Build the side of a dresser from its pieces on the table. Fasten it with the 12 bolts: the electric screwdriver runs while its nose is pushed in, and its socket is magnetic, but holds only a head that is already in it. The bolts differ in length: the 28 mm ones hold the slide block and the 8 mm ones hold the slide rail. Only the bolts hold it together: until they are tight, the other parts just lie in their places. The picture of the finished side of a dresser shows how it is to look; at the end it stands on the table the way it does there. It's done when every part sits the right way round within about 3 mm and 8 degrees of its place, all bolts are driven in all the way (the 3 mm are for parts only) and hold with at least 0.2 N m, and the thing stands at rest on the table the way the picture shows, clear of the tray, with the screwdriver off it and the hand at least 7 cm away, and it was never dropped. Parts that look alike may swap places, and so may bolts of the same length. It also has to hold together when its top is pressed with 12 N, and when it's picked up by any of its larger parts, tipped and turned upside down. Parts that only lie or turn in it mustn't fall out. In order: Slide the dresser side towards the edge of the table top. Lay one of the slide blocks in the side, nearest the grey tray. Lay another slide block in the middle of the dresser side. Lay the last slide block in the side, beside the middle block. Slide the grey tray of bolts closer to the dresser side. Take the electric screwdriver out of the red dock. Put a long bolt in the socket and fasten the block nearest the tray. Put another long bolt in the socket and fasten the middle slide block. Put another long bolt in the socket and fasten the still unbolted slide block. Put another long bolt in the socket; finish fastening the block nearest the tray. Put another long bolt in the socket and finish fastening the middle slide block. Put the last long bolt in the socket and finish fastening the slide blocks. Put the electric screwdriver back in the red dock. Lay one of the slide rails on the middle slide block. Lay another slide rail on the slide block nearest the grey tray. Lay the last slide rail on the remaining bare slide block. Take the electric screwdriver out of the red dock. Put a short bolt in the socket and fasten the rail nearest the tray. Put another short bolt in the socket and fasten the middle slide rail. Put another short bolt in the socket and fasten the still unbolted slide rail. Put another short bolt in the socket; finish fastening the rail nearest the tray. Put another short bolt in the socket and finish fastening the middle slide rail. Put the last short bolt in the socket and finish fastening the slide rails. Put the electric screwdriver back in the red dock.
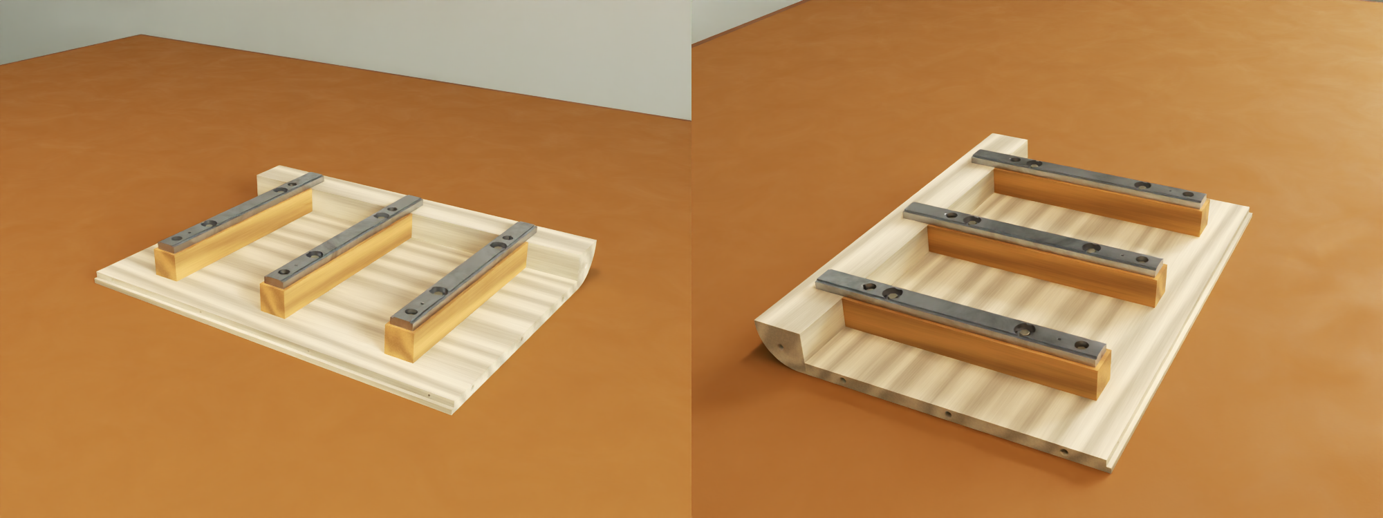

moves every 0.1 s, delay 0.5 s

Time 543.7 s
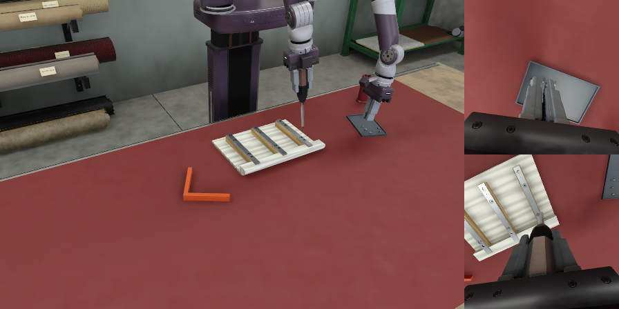C535 R558639537509600502593491536033e527529573 L628680560489599494469502595008e613569602

hold
hold
hold
hold
hold
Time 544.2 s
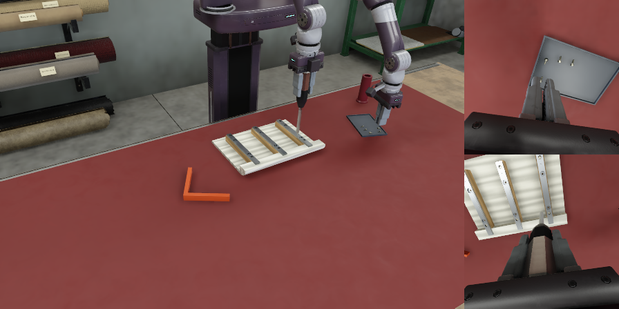C535 R557640534500600499588500547033e529531573 L635681559499600501470498595008e612574601

hold
hold
hold
hold
hold
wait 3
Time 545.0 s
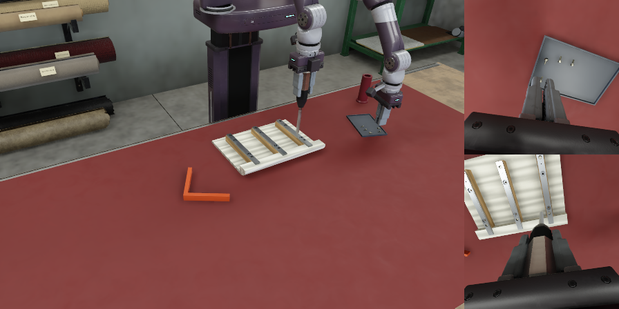C535 R558640534500600499588500547033e529531573 L635681559499600501470499595008e612574601

hold
hold
hold
hold
hold
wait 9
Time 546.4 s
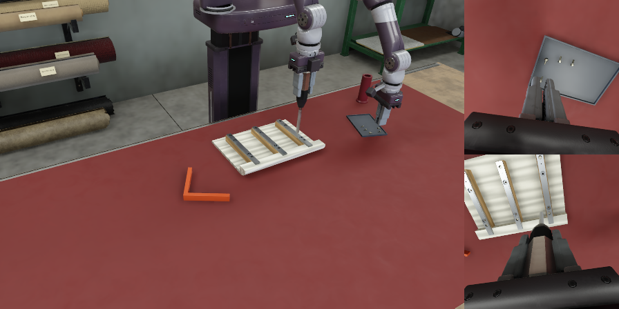C535 R558640534500600499588500547033e529531573 L635681559499600501470499595008e612574601

hold
hold
hold
hold
hold
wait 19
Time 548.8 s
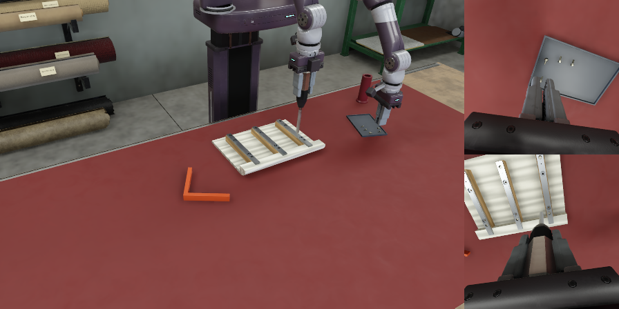C535 R558640534500600499588500547033e529531573 L635681559499600501470499595008e612574601

hold
hold
hold
hold
hold
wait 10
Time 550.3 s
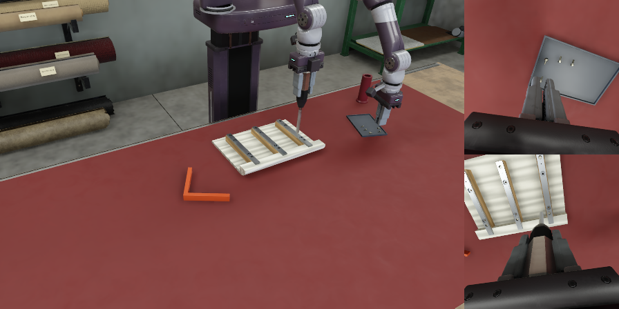C535 R558640534500600499588500547033e529531573 L635681559499600501470499595008e612574601

L499498502
R498498503 L498498503499501499500
R496498505501500500500 L497497504
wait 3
L499499501
hold
hold
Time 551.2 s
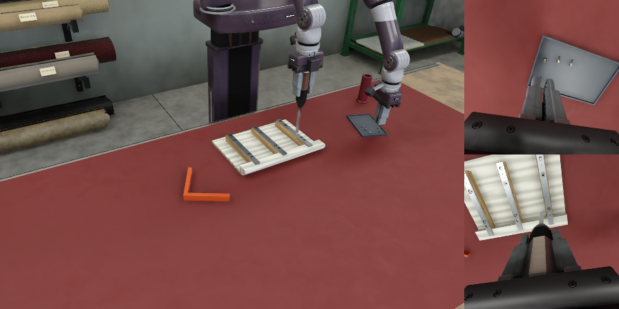C535 R557640535500600500588500547033e529531573 L634681560500600500471500596008e612571601

hold
hold
R500499501
R505501504
R512504507
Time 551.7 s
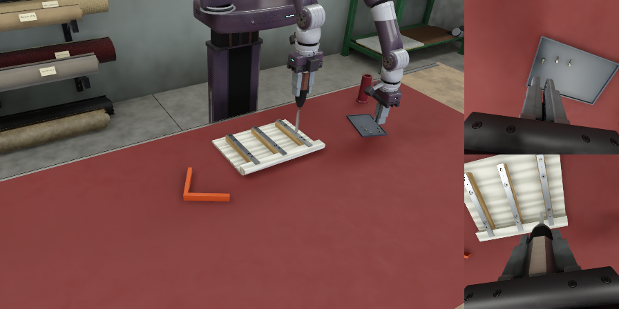C535 R557640535500600500588500547033e529531573 L634681560500600500471500596008e612571601

R512506508499499500500
R508507506
R504507503500500499500
R501507502
R499505501
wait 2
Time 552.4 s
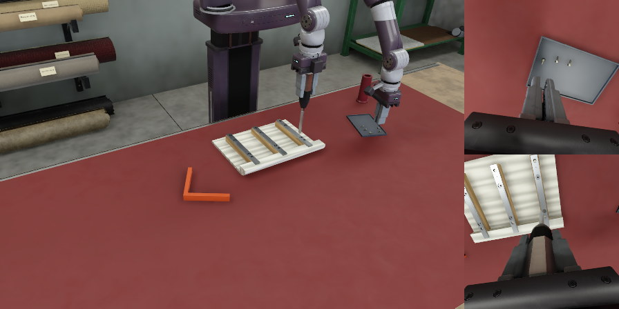C535 R561643537500600499588500548033e532533574 L634681560500600500471500596008e612571601

hold
hold
hold
R498498501
R498499501
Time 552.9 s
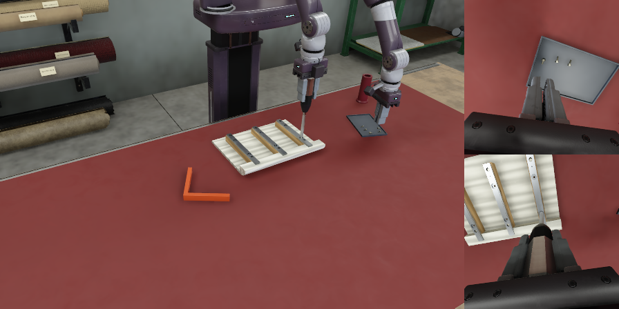C535 R562646537501600499588500548033e533535573 L634681560500600500471500596008e612571601

R498500502
R499500502
R499499501
R499500501
hold
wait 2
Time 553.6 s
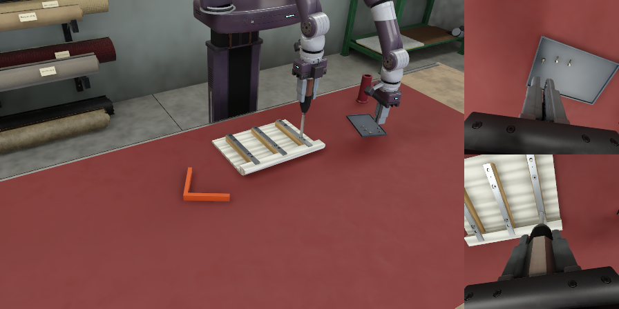C535 R562647537501600499588500547033e533535573 L634681560500600500471500596008e612571601

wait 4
R500497500
R500495500
hold
hold
R499497501
hold
hold
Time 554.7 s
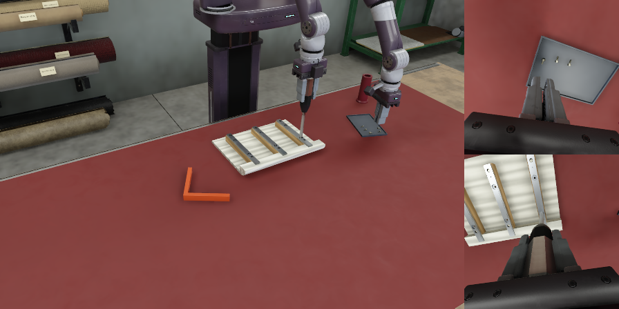C535 R562646537501600500588500548033e533535573 L634681560500600500471500596008e612572601

hold
R499500501
hold
R499500501
hold
R500500501
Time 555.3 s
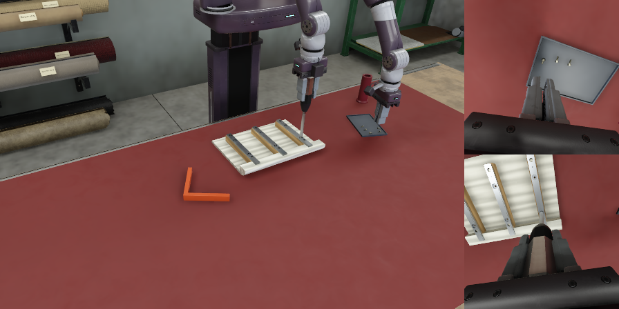C535 R562646537501600499588500548033e533535573 L634681560500600500471500596008e612571601

R500500500
R499500501
hold
R499498501
hold
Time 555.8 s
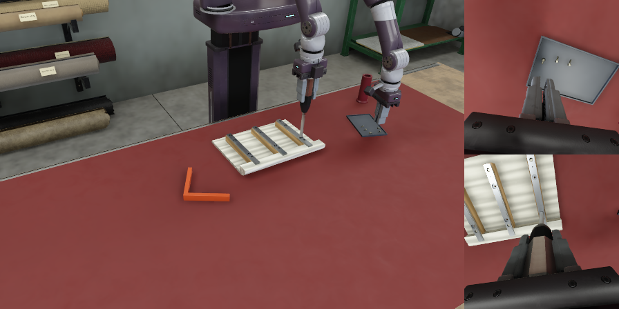C535 R562647537501600499588500547033e533536573 L634681560500600500471500596008e612571601

hold
hold
R499499501
R499501501
R499503501
R499505502
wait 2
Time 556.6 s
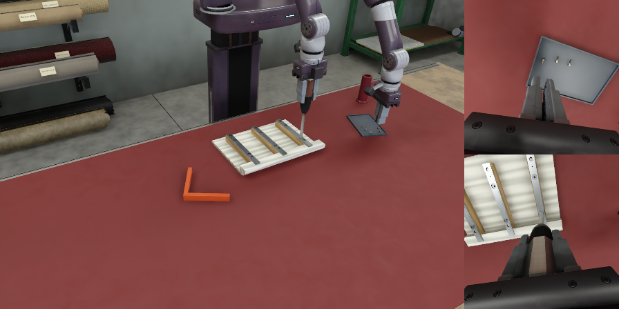C535 R562647537501600499588500547033e533536572 L634681560500600500471500596008e612571601

R498504502
hold
hold
hold
R498504502
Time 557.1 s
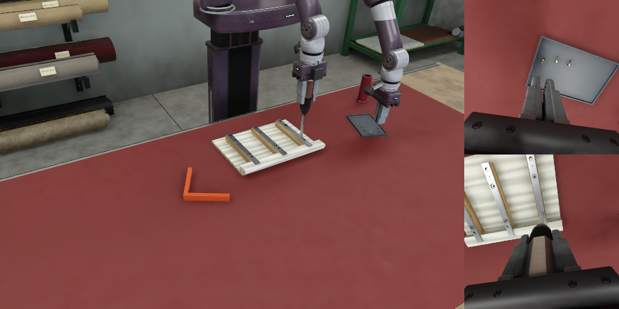C535 R562648537501600499588500547033e533537572 L634681560500600500471500596008e612572601

R498504502
R498504502
R498504502
R498505502
hold
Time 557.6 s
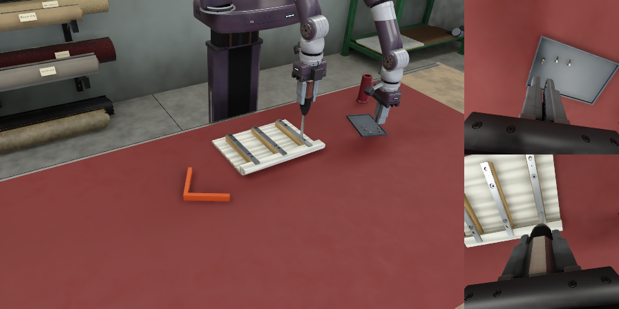C535 R562649537501600499588500547033e533537572 L634681560500600500471500596008e612572601

hold
hold
hold
hold
hold
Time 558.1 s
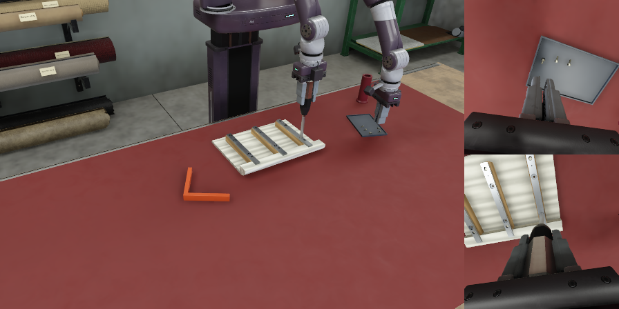C535 R562649537501600499588500548033e533537572 L634681560500600500471500596008e612572601

R498505502
hold
hold
hold
hold
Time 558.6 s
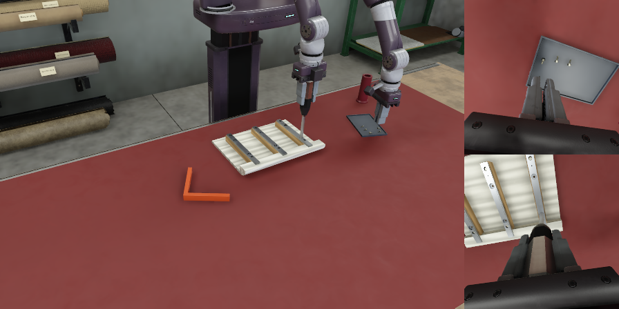C535 R562649537501600499588499548033e533537572 L634681560500600500471500596008e612572601

hold
hold
hold
R498505502
hold
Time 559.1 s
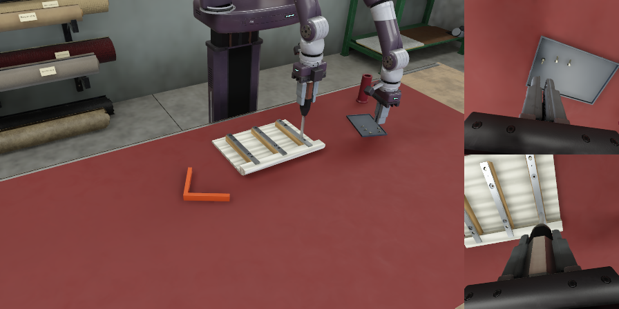C535 R562649537501600499588500548033e534537572 L634681560500600500471500596008e612572601

hold
hold
hold
hold
hold
